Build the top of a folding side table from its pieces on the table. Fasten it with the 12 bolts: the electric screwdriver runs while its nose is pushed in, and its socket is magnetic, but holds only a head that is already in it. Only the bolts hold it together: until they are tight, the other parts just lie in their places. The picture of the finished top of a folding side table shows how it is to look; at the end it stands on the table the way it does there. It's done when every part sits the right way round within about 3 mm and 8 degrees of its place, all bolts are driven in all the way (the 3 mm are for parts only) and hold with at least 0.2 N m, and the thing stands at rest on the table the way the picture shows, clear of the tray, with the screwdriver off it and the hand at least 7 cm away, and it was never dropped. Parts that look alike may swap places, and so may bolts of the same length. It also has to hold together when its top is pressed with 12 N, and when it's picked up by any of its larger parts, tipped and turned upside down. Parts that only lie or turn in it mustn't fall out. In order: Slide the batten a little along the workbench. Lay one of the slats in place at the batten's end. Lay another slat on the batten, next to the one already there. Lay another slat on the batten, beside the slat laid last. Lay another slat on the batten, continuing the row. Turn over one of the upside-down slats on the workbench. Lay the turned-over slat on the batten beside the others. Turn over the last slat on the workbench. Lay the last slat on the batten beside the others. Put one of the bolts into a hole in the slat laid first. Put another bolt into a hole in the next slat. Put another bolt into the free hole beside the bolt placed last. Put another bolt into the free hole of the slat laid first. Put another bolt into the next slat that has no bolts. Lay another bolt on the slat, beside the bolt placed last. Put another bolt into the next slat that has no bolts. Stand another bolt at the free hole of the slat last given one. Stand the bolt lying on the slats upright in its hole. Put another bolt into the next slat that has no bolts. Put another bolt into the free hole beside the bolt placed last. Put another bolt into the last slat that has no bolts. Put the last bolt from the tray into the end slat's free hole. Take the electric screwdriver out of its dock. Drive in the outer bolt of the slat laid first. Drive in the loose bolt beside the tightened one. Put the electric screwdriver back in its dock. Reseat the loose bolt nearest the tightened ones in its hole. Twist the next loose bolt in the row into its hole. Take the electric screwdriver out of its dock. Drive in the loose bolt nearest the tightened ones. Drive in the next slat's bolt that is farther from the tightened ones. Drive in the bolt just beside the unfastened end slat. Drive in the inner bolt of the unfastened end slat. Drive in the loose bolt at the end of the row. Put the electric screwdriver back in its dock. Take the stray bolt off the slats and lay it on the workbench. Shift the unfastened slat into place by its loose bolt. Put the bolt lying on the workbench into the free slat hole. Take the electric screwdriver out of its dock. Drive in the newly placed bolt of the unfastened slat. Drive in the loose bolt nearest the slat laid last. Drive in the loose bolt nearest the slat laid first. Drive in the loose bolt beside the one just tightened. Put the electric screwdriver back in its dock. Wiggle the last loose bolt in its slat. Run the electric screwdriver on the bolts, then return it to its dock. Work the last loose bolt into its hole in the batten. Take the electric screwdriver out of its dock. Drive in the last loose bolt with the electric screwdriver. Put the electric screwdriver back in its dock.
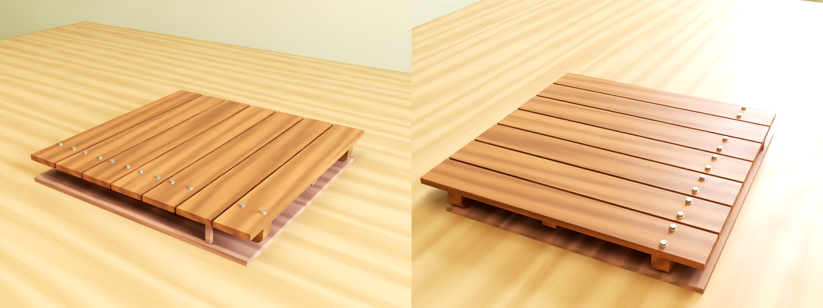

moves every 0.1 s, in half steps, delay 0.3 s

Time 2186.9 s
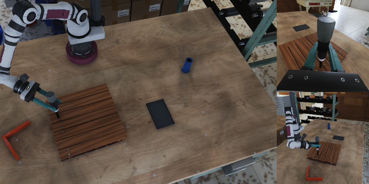C558 R440757386588533465463500407030

R500502500
hold
R500504500
R500504500
R500504500
R500506500
R500508500
R500510500
